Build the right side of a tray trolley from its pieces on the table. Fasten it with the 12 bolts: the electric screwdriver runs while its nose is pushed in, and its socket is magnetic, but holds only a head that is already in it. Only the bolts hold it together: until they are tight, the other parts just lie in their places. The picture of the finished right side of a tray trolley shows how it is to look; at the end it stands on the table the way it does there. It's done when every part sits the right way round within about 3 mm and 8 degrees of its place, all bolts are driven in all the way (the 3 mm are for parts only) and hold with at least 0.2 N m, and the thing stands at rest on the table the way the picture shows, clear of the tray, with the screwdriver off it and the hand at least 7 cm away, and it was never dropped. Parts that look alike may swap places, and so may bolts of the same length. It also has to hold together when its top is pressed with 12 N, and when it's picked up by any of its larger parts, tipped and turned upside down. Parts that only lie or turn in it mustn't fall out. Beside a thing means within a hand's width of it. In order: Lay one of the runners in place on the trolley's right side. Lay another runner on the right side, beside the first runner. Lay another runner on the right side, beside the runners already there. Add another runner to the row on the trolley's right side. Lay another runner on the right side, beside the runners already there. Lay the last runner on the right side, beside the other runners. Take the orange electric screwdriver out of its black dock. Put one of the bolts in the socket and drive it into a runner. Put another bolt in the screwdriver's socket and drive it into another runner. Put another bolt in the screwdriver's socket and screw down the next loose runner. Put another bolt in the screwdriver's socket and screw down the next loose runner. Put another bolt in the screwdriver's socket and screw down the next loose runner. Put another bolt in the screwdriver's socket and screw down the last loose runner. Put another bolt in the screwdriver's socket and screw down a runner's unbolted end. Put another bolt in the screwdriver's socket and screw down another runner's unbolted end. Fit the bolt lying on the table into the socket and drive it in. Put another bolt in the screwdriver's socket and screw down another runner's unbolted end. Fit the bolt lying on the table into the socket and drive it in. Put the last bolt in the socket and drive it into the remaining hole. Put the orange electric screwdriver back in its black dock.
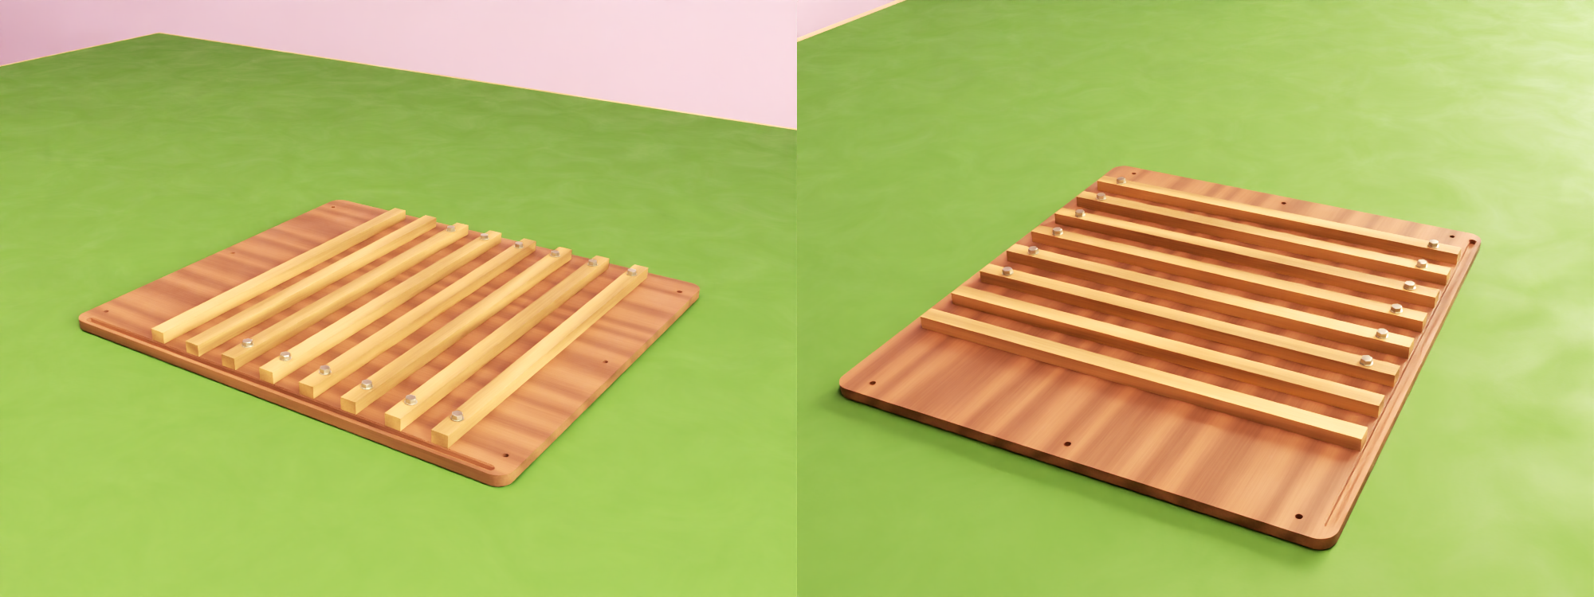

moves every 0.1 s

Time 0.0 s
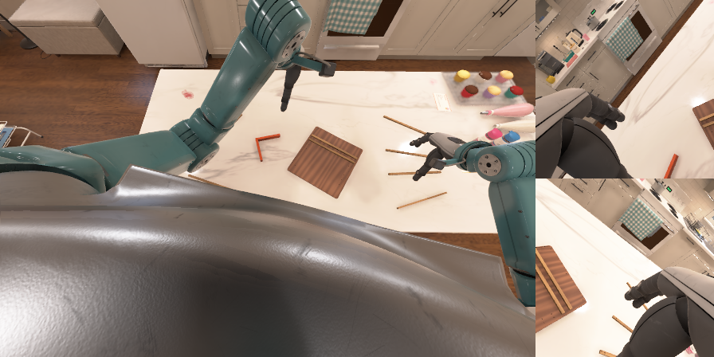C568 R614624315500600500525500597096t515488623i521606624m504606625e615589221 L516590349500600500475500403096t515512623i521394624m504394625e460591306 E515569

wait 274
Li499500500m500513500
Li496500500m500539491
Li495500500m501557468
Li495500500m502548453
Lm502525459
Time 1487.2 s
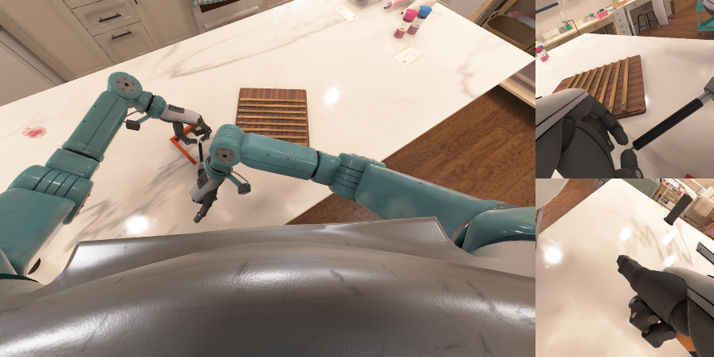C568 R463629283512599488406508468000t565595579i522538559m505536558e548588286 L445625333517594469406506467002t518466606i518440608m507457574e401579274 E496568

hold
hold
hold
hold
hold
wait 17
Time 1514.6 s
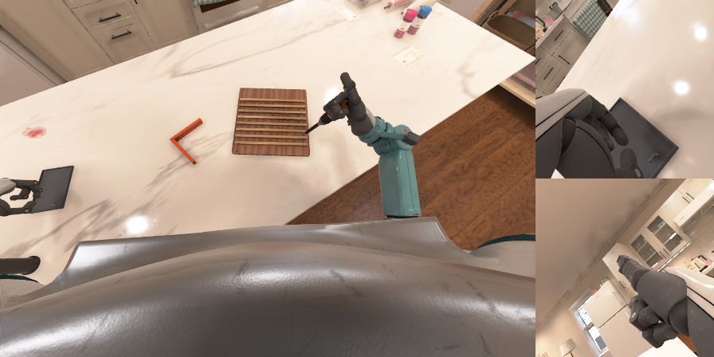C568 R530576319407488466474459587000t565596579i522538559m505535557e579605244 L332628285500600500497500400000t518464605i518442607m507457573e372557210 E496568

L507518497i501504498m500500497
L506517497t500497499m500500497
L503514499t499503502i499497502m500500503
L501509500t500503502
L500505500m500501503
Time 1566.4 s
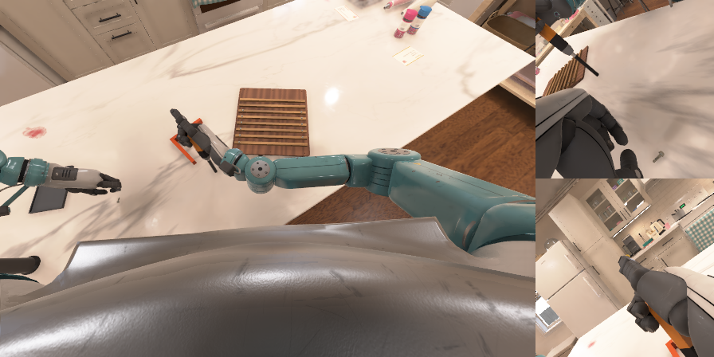C568 R443590305402509484483488598000t563596579i523552577m505550579e565588289 L383628290500600500403500478002t518465606i518441608m506456574e366549225 E496568

Ri500503502m500507503
Ri500501500m500505501
Ri500501500m500502501
hold
Rt498501500i500500499m500500499
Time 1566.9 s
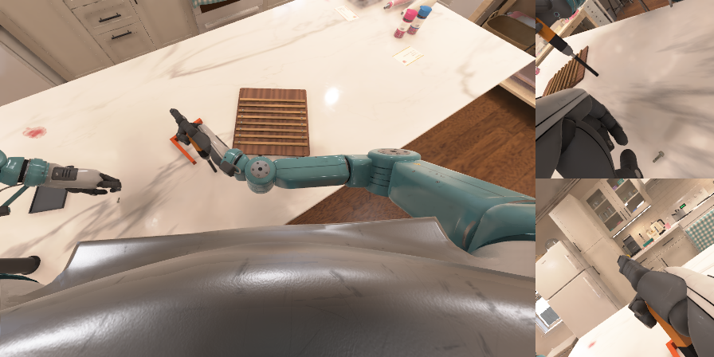C568 R443589305402508484483488598000t564596580i523555579m505556584e565589289 L383628290500600500403500478002t518465606i518441608m506456574e366549225 E496568

Rt496502500m500499499
Rt495502499m500499498
Rt496502499i500499499
Rt496502499i500499498m500499498
Rt496502499
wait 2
Rm500499499
Rt499500500
hold
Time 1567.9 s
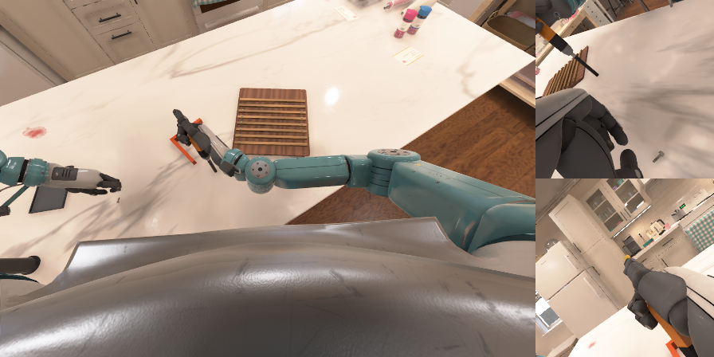C568 R443590305402508484483488598000t555600578i523554577m505554582e565589289 L383628290500600500403500478002t518465606i518441608m506456574e366549225 E496568

hold
hold
hold
hold
Rt501500500
hold
Rt502499500
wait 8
Re501510488
Rt501500500
Ri500499499m500499498
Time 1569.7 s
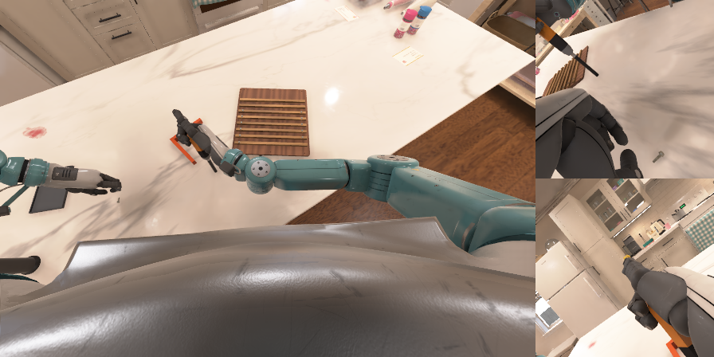C568 R443590305402508484483488598000t557599578i523554577m505553582e565591287 L383628290500600500403500478002t518465606i518441608m506456574e366549225 E496568

Ri500499498m500499497
Ri500499497m500499496
Rt498501500i500499497m500499496
Ri500499497m500499496
Rt497501500i500499496m500499496
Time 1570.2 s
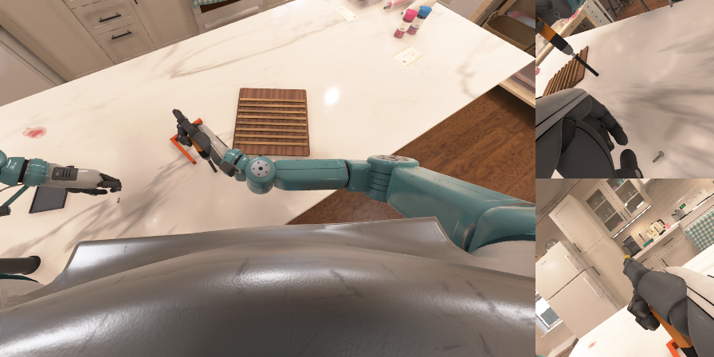C568 R443590305402508484483488598000t556600578i523552574m505551578e565591286 L383628290500600500403500478002t518465606i518441608m506456574e366549225 E496568

Rm500499496
Ri500499496m500499496
Rm500499496
Ri500500496m500499496
R501500501i500500496m500499496
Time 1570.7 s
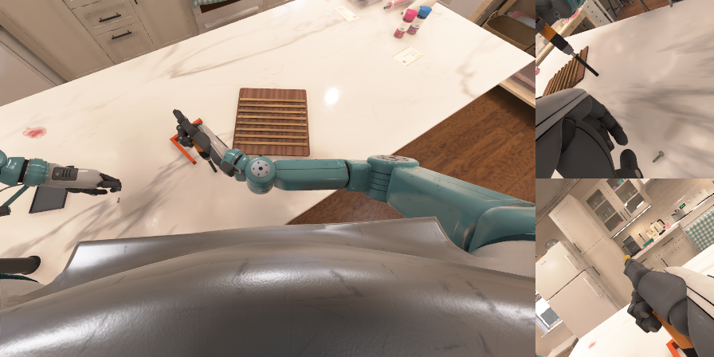C568 R443589305402508484483488598000t555600578i522550570m505548575e565591286 L383628290500600500403500478002t518465606i518441608m506456574e366549225 E496568

R501497501i500500496m500499495
R500494500
R500489499i500500496m500499495
R500483499
R500479501i500500496m500500495
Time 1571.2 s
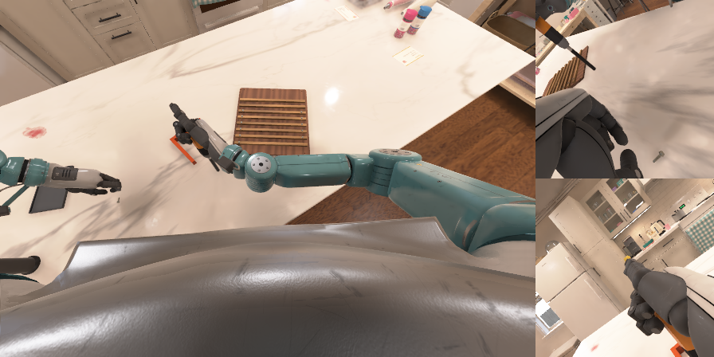C568 R445583306401507485485489598000t555600578i522548568m505546572e567587289 L384627292500600500402500479002t518465606i518441608m506456574e367548227 E496568

R500474500m500500495
R500473500i501500496
R500478500m500500495
R500484500
Ri500500496m500500495
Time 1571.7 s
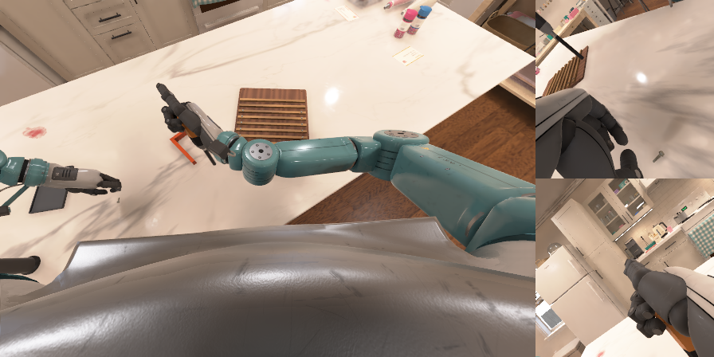C568 R445572306401507485484489598000t555600578i523546566m505544570e567581295 L384627291500600500402500479002t518465606i518441608m506456574e367548227 E496568

hold
Rm500500495
R500499500i500500496
Rm500500495
hold
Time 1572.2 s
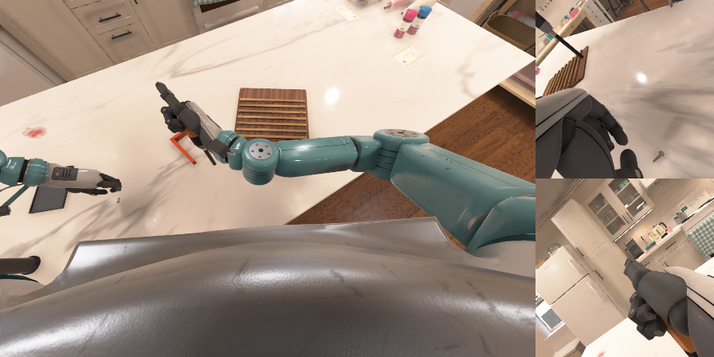C568 R445571306401507485485489598000t555600578i522544565m505542569e567580296 L384627291500600500402500479002t518465606i518441608m506456574e367548227 E496568

Ri500501496m500501495
Rm500501495
Rm500501495
Ri501501496m500501495
Rm500501495
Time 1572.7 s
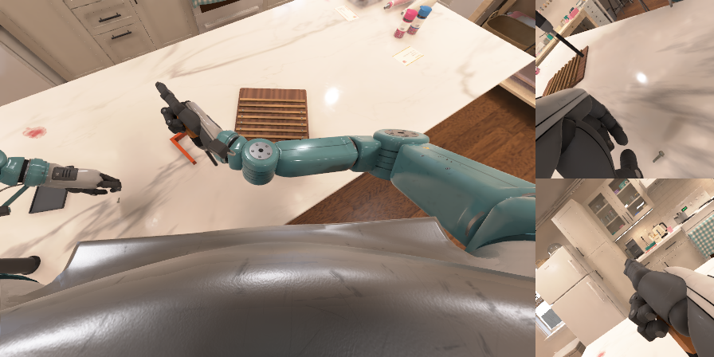C568 R445571306401507485485489598000t555600578i522543563m505541567e567580296 L384627291500600500402500479002t518465606i518441608m506456574e367548227 E496568

Rm500501495
Ri500501496m500501494
hold
Ri500501496
Ri500501496m501502494
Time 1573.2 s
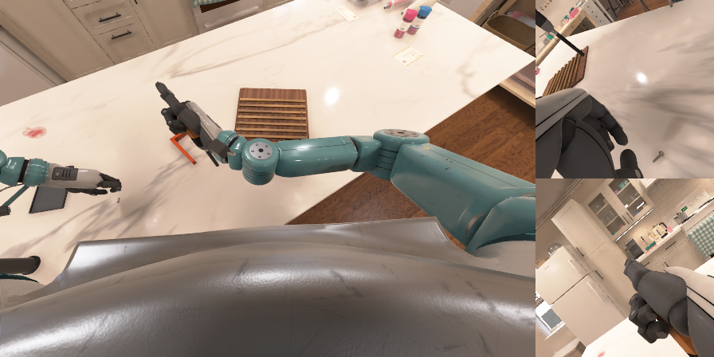C568 R445571306401507485485489598000t555600578i522542562m505539566e567580296 L384627291500600500402500479002t518465606i518441608m506456574e367548227 E496568

hold
Ri500501496
Rm500502494
Ri500502496
hold
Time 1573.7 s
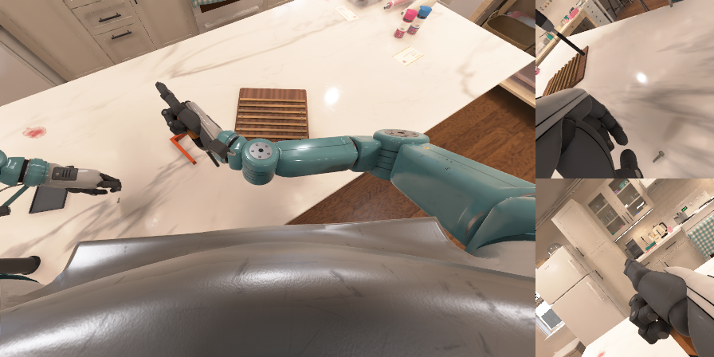C568 R445571306401507485485489598000t555600578i522541561m505538564e567580296 L384627291500600500402500479002t518465606i518441608m506456574e367548227 E496568

Rm500502494
hold
hold
hold
Rm500503494
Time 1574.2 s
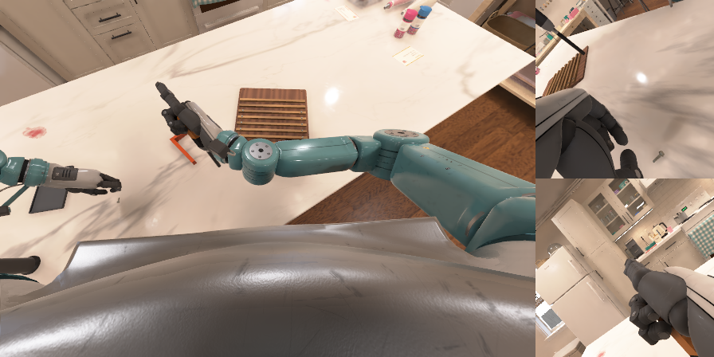C568 R445571306401507485485489598000t555600578i522541560m505537563e567580295 L384627291500600500402500479002t518465606i518441608m506456574e367548227 E496568

hold
hold
hold
Rm500503494
hold
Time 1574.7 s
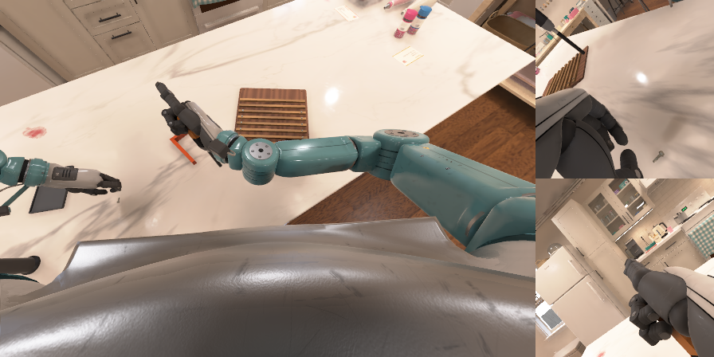C568 R445571306401507485485489598000t555600578i522541560m505537563e567580295 L384627291500600500402500479002t518465606i518441608m506456574e367548227 E496568

hold
hold
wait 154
L499504498500500499500
L499509495501499498500e501503498
R500500500 L498514492501499496500t500498499i500502499m500500499
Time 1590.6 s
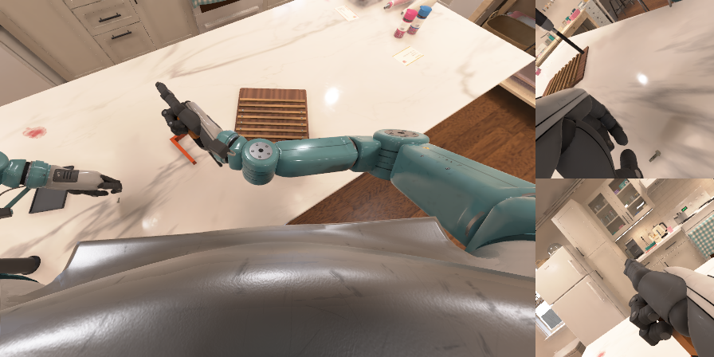C568 R445571306401507485485489598000t555600578i522541560m505537563e567580295 L384628291501600500402501478002t518465606i518441608m506456574e367549227 E496568

L498517490501499496500t501495498i501504498m500500497
L499517493501499497500t501494498i501505498
L499514497m500500497
L500510499t499503502i499498502m500500502
L501508500
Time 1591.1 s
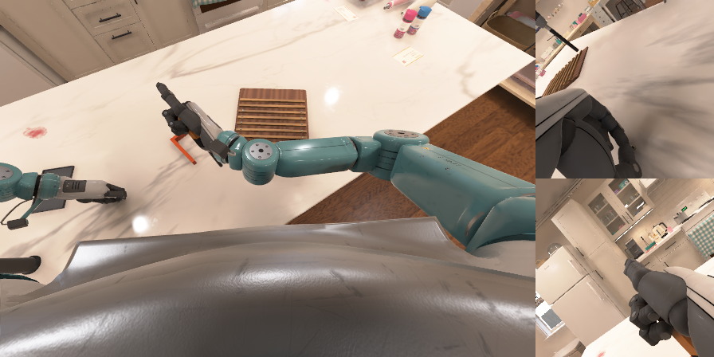C568 R443573306401507484484489598000t555600578i522541560m505537563e565582296 L382638286506600502403507476000t519460604i519445606m506456571e368557223 E496568

L500505500m500500502
L500503500m500500502
L499502500
Lm500500501
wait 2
Li500499500
hold
Lt500502502
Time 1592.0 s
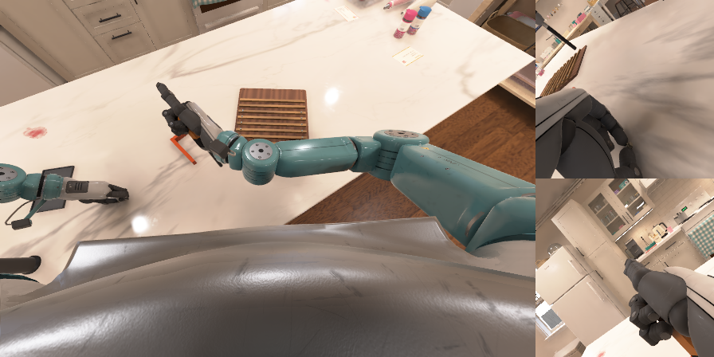C568 R443573306401507484484489598000t555600578i522541560m505537563e565582296 L382639286506600502403506476000t518463605i518442607m506457574e369559224 E496568

L500501500
Lt500503502i500500501
hold
hold
Lt499503502
hold
hold
Lt499503502
hold
Li499500500
Lt499503503
Lt499504503
hold
hold
hold
hold
hold
Lt499504502
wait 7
Li500501500
Lt500497501i501505500
Lt500497500
Lt500497500i501505500
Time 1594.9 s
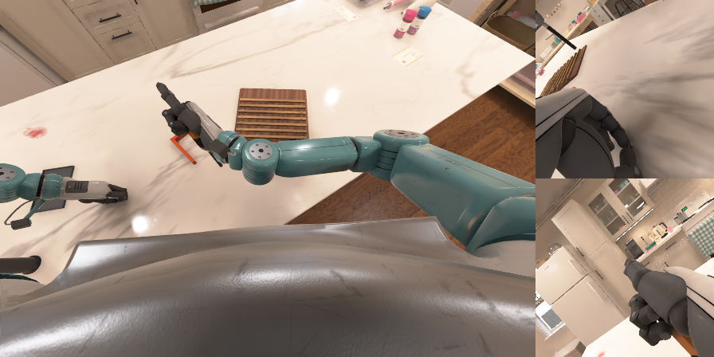C568 R443573306401507484484489598000t555600578i522541560m505537563e565582296 L382639287506600502403506476000t518462606i519446608m506456574e369559224 E496568

L500502500500500499500t500498500i500504500
Lt500500501
Lt500500499i500501499
Lt500498498i500502498m500500497
hold
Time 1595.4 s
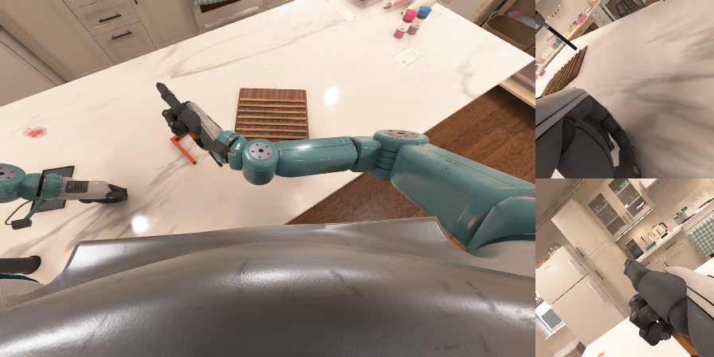C568 R443573306401507484484489598000t555600578i522541560m505537563e565582296 L382639287507600502403507476000t518461605i519448607m506456573e369559224 E496568

L500500499t501496498i501504498m500500497
L500498499t501495498i501505498m500500497
L500495500m500500497
L500491500t500496499m500500497
L500487500m500500497
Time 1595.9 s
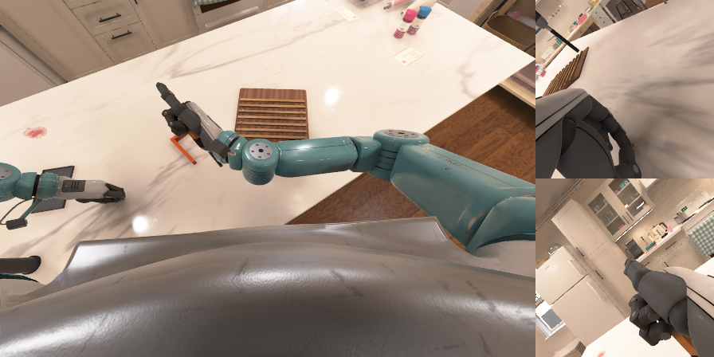C568 R443573306401507484484489598000t555600578i522541560m505537563e565582296 L382636286507600502403507476000t518461606i519448608m506456568e368557223 E496568

L500483500m500500497
L501484500m500500497
L500488500m500500497e496484501
L500493500m500500497
L500497500m500499498
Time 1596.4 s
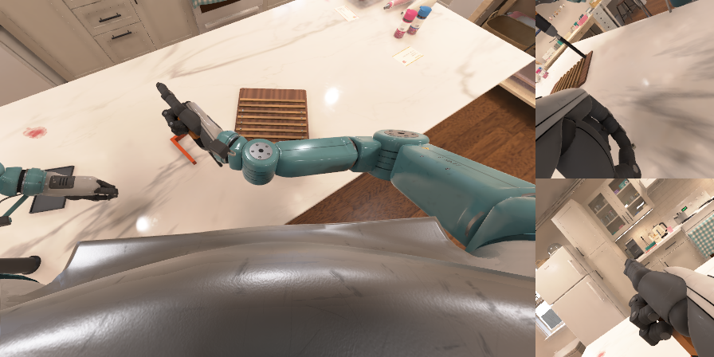C568 R443573305401507484484489598000t555600578i522541560m505537562e565582296 L382630286506600502403507476000t518461606i519448608m507456564e366549223 E496568

hold
Lm500499499
hold
hold
Li501505497
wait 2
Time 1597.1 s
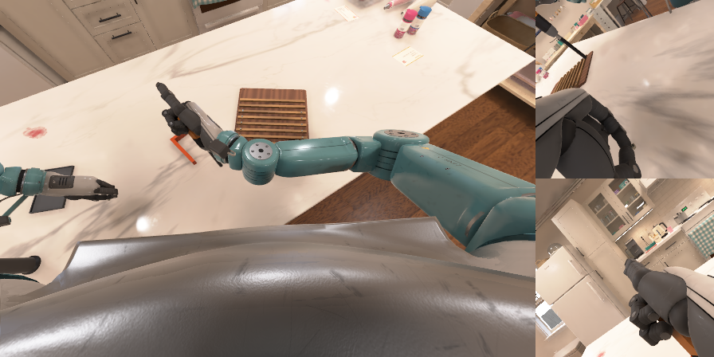C568 R443573305401507484484489598000t555600578i522541560m505537562e565582296 L382630286507600502403507476000t518461606i520448608m507455563e366549223 E496568

hold
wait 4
R499499499501499499500 L501500501
R498498498502498499500 L503500502
R495496495505497498500 L507499505499500500500
R492493491508495498500 L511498509498499500500
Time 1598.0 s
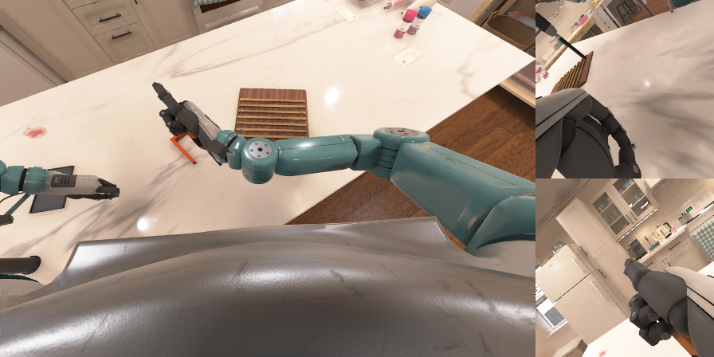C568 R442572304402509482481486597000t555600578i522541560m505537562e564580297 L384630287507600501403507476000t518461606i520448608m507455563e366550224 E496568

R489491487510493497500 L515498512497499500500
R487491485513491496500 L518499515497500500500
R487491483514490496500 L521498517497500500500
R488492482515489496500 L522498518497499499500
R490495482515489496500 L522498518497499499500
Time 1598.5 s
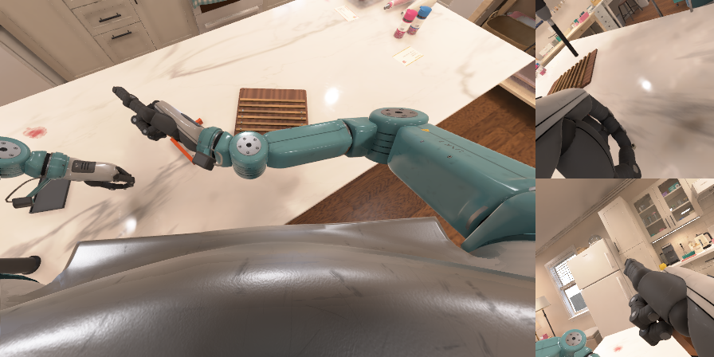C568 R438567297406518472467468589000t555600578i522541560m505537562e561571302 L394628296507600496403505476000t518461606i520448608m507455563e369557231 E496568

R492498483515489496500 L522498517497499500500
R494501483515489496500 L522498518496499500500
R497504482515489496500 L522498518496500500500t501496498
R499508483515490497500 L522497518497500500500
R501512483515490497500 L521498518497499499500
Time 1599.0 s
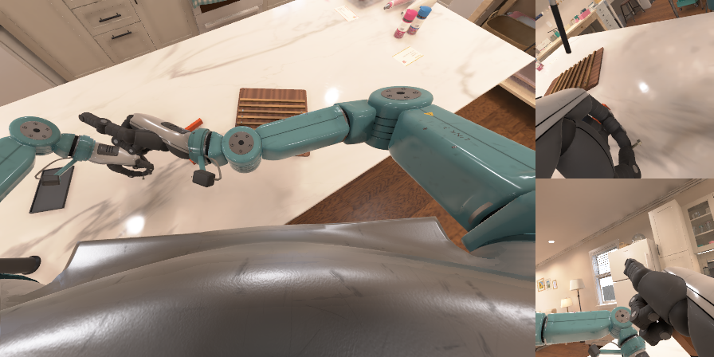C568 R435569286415535460447446566000t555600578i522541560m505537562e558565306 L407627306507599488403504474000t518461606i520449608m507455563e374566240 E496568

R503515483515489496500 L521498518497499499500
R506518484515489496500 L522498518497500500500
R508521485515490496500 L523498517496500500500
R510525485515490496500 L522498517496499499500
R512528485515489496500 L522498517497499499500
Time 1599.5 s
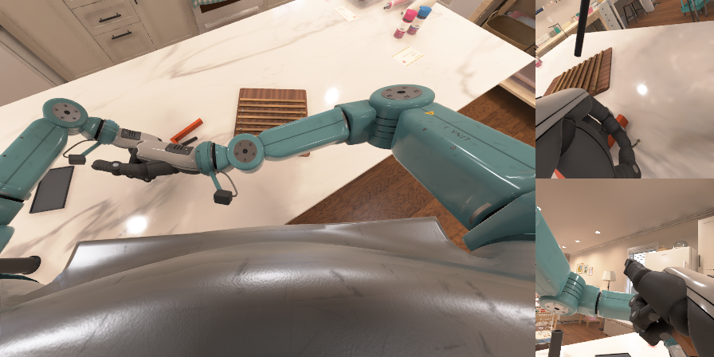C568 R437582276426552456433436537000t555600578i522541560m505537562e558566306 L417627314509598482404503472000t518461606i520449608m507455563e380574250 E496568

R514531485515489496500m500503494 L522498518497499500500
R516533487515490496500 L522498518497500500500
R517534488514490496500 L522498518497500500500
R518535490514490496500 L522499517496499500500
R519535491514490497500e512518489 L522498517496499500500
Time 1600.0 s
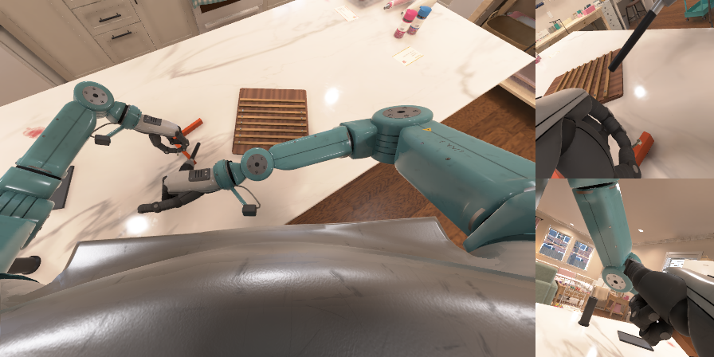C568 R446600269438567459425435506000t555600578i522541560m505537562e563574301 L429626324509596475404502471000t518461606i520449608m507455563e388578262 E496568

R519536492513490497500e511517489 L522498517497500499500
R518536494513491497500 L521498517497500499500
R517533495512492497500 L519498516497499500500
R516529496510493497500e506505494 L517498514498499500500
R513522497508494497500 L514499511498500500500
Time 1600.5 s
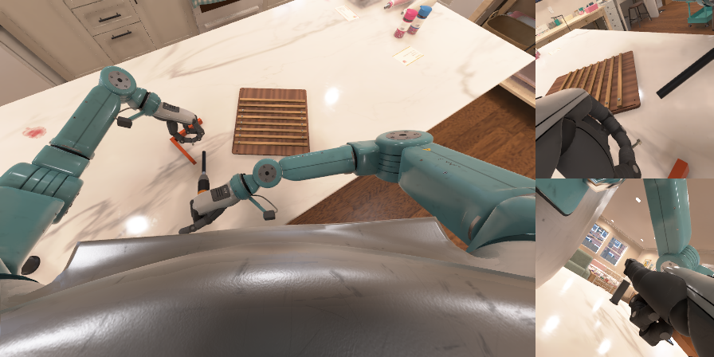C568 R457618267447578466423439481000t555600578i522541560m505537562e570581294 L442623333510595469404501471000t518461606i520449608m507455563e399577275 E496568

R509515498506496498500 L509499507
R505509498504498499500i500502497 L505500504
L502500502500499500500
hold
hold
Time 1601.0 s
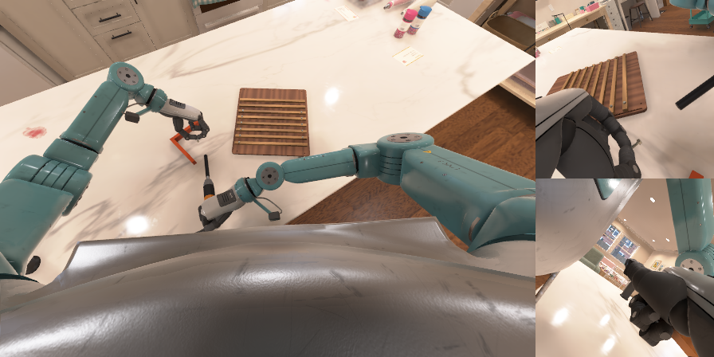C568 R459624266450581469423442474000t555600578i522541559m505536562e569583294 L443624334510594468405500470000t518461606i520449608m507455563e400578276 E496568

hold
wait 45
Lt502495498
hold
hold
hold
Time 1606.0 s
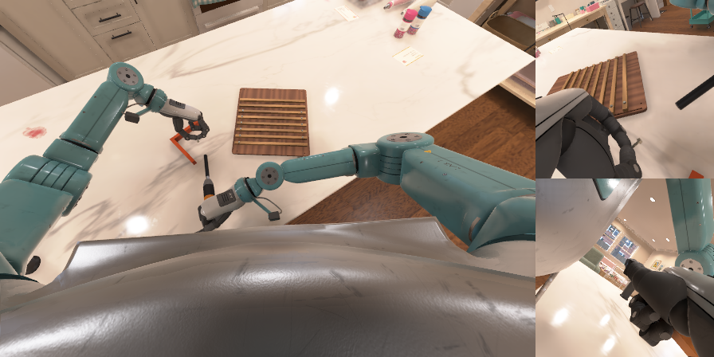C568 R460622266450581469423442475000t555600578i522541559m505536562e571581294 L445623335510594468404500470000t519461606i520449608m507455563e401576277 E496568

hold
hold
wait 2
Lt500496498
hold
hold
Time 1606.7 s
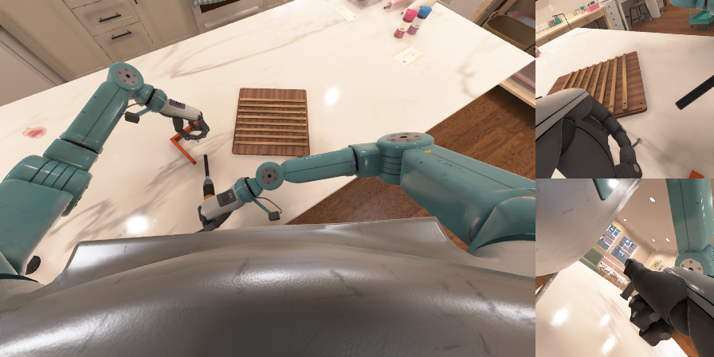C568 R460622266450581469423442475000t555600578i522541559m505536562e571581294 L445623335510594468404500470000t519461606i520449608m507455563e401576277 E496568

hold
hold
hold
hold
hold
Lt500496497
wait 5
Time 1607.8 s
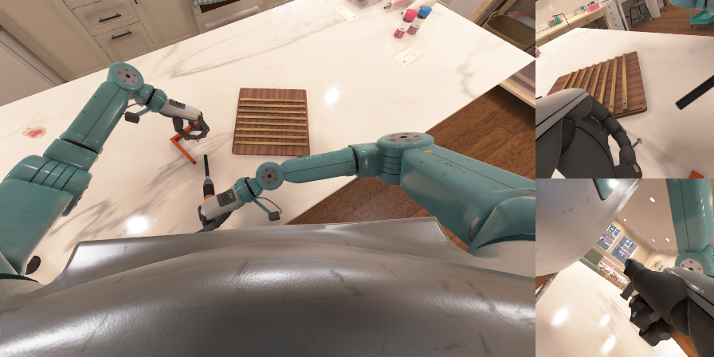C568 R460622266450581469423442475000t555600578i522541559m505536562e571581294 L445623335510594468404500470000t518461606i520449607m507455563e401576277 E496568

R500500502502499498500
R500501504504499495500
R500503507505498489500
R500504510507498483500e467442538
R501506514509498479500
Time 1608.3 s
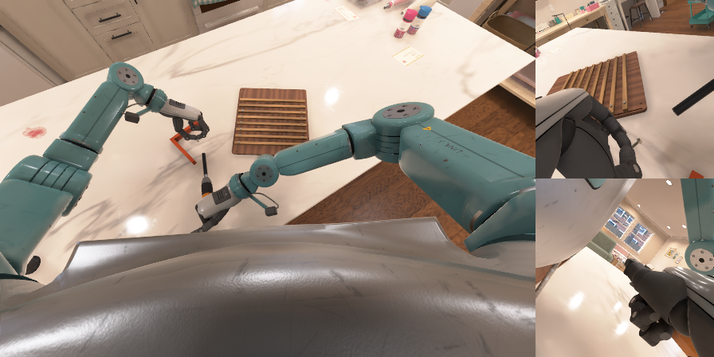C568 R459625268464589473416457468000t555600578i522540559m505536562e561569305 L443625334510594468405500470000t518461606i520449607m507455563e400578276 E496568

R502507515510497478500
R502507515511497477500e459455509
R501507515511497477500
R500507515510498479500e473490496
R500506515509498481500
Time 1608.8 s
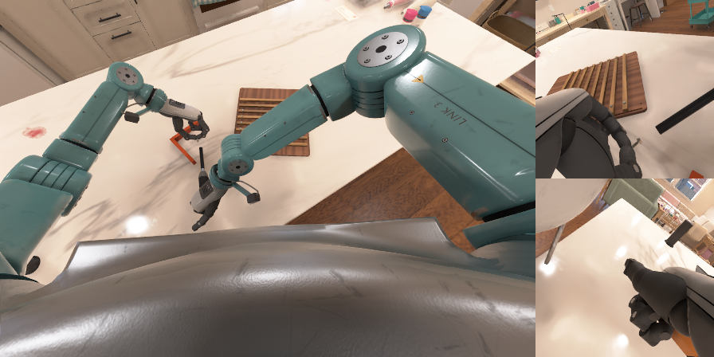C568 R463629277504599490408500460000t555600578i522540559m505536562e543547309 L445623335510594468404500470000t518461606i520449607m507455563e401576277 E496568

R499505514506498486500e484503495
R497503512504499493500
R498501509502499497500e499508498
R499500506
R499500504
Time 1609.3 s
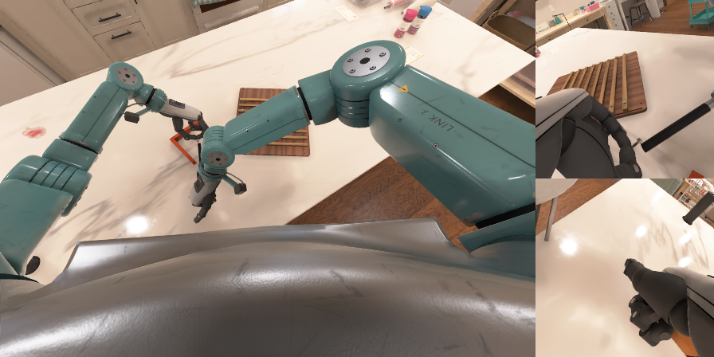C568 R463631283519598496410515459000t555600578i522540559m505536562e539550308 L445623335510594468404500470000t518461606i520449607m507455563e401576277 E496568

hold
hold
hold
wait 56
Lt499495497
hold
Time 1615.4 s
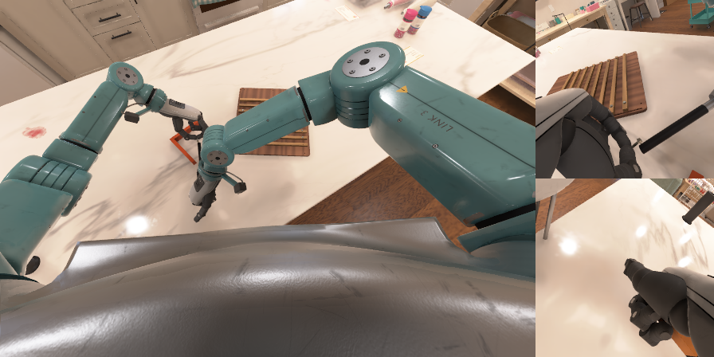C568 R463631284519598496410515459000t555600578i522540559m505536562e539550308 L445623335510594468404500470000t518461606i520449607m507455563e401576277 E496568

hold
Lt500496498
Lt501495498
hold
hold
